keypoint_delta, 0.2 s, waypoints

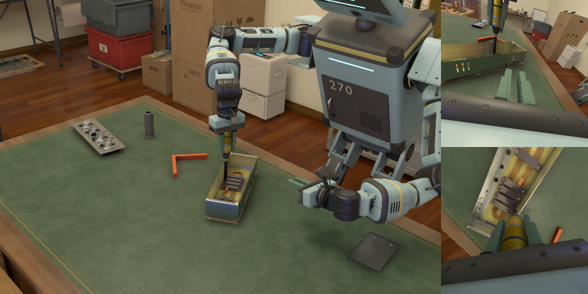R 35 773 1398, 2 100 -3, -87 0 -49, 32. L 244 803 1245, -56 18 81, 82 0 57, 12. Base. Camera 918, 1 48 88, 100 -2 0

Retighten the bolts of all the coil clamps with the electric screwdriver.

R500498499472500486528500517 L500500500500500500500500500 B500500500
